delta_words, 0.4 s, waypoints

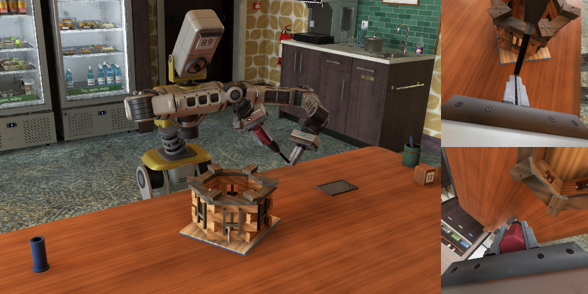R 163 530 1541, 58 80 13, -81 55 19, 30. L 273 649 1626, -50 76 -43, -62 4 79, 2. Base. Camera 827, 0 34 94, 100 -1 0

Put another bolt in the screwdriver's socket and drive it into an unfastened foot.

R right 1 tipnear 7 ccw 9 tipright 5 close 30 L left 2 up 1 near 2 cw 1 tipleft 1 close 2 B500500500
